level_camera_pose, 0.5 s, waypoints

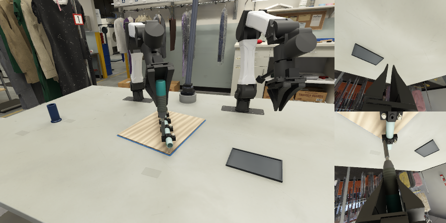R -29 209 543, 22 70 -68, 95 0 31, 31. L 365 254 564, -2 91 -42, 100 0 -6, 12. Camera 381, -2 41 91, 100 4 0
R493552386522570432595500531031 L591563391498591458600500494012

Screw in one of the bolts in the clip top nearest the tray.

R493552386522570432595500531021 L591563391498591458600500494013
